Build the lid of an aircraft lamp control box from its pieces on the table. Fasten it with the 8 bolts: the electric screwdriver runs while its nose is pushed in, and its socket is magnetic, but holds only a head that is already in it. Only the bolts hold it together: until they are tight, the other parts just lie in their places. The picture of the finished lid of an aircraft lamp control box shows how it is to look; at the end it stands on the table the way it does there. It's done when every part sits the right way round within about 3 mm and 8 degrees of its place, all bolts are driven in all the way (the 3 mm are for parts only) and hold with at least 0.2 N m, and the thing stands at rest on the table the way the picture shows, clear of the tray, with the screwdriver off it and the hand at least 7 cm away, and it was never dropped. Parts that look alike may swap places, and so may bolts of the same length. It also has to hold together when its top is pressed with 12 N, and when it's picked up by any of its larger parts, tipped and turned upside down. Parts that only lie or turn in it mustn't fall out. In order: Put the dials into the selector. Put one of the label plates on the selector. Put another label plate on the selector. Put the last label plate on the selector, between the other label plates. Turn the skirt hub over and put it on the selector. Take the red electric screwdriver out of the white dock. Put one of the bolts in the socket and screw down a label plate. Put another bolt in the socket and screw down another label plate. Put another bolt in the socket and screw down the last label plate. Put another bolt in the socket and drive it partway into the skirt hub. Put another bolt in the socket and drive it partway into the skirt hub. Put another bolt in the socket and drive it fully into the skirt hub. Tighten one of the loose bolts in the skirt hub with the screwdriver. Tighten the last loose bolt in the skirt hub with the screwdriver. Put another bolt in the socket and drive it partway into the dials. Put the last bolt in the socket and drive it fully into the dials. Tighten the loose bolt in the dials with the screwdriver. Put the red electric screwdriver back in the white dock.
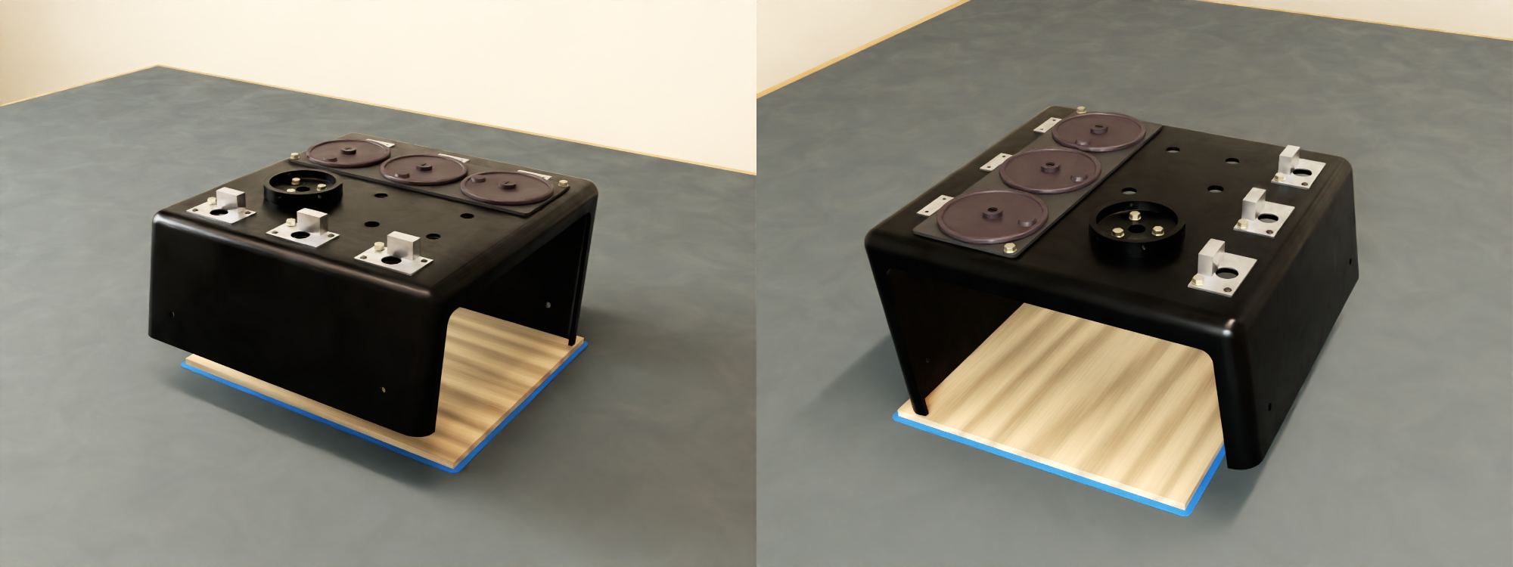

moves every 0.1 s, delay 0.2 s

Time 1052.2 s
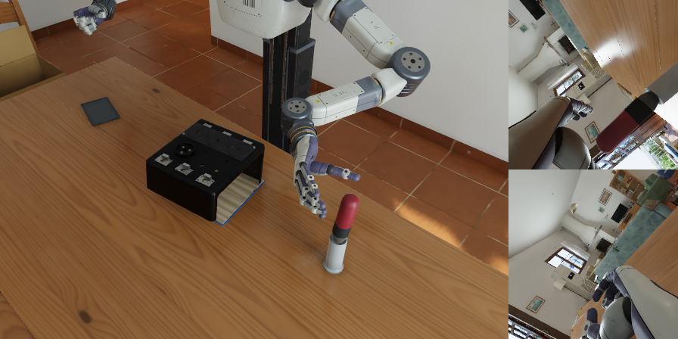C541 R375634580562483424422500437003t517534607i518560608m507543574r490540566l479539559e394593687 L542656410574509433568485572096t515512623i521394624m504394625r488393621l472397603e593635498

hold
hold
hold
hold
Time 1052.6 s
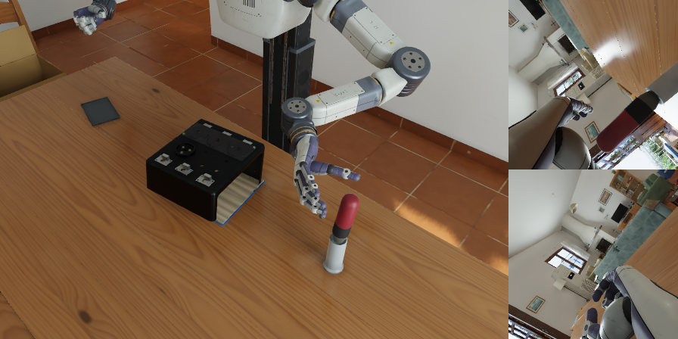C541 R375634580562483424422500437003t517534607i518560608m507543574r490540566l479539559e393593687 L542656410574509433568485572096t515512623i521394624m504394625r488393621l472397603e593634498

hold
hold
hold
hold
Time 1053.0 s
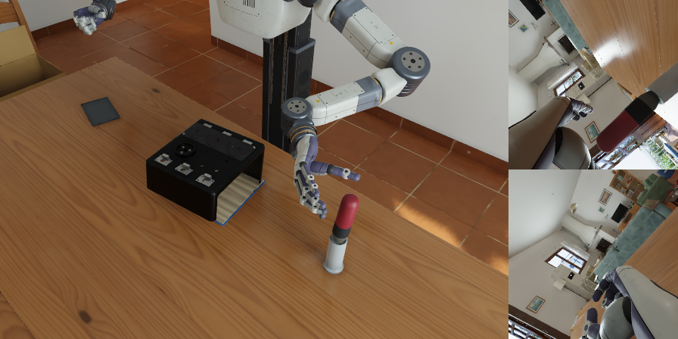C541 R375634580562483424422500437003t517534607i518560608m507543574r490540566l479539559e393593687 L542656410574509433568485572096t515512623i521394624m504394625r488393621l472397603e593634498

done
